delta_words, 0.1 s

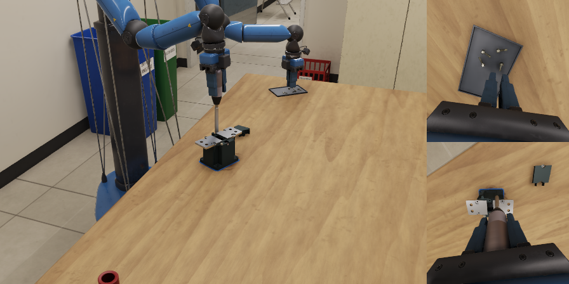R 5 505 1328, 6 100 -5, 61 1 79, 35. L 334 694 1886, 1 100 0, 48 0 -88, 11. Base. Camera 737, -1 46 89, 100 2 0

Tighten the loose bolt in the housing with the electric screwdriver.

R down 6 tipaway 0 close 8 L near 1 B500500500
